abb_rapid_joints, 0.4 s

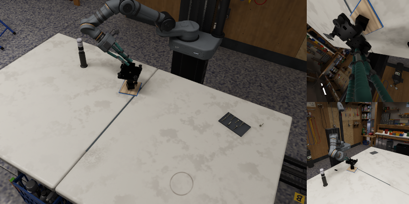R joints 51 -10 52 70 -18 126 -105, 451 -205 154, -20 74 -64, 17 -62 -77, 18. Torso joints 675. Base. Camera 1529 473 1098, -64 -30 -71, -46 89 4
MoveAbsJ [51.0,-10.3,52.3,70.3,-18.2,125.9,-105.5], vmax, fine, tool0;
g_MoveTo 18.1;
Set_torso [675.2];
Set_base [0.0,0.0,0.0];

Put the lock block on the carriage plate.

MoveAbsJ [50.9,-10.0,52.6,71.2,-17.1,124.2,-104.7], vmax, fine, tool0;
g_MoveTo 0.0;
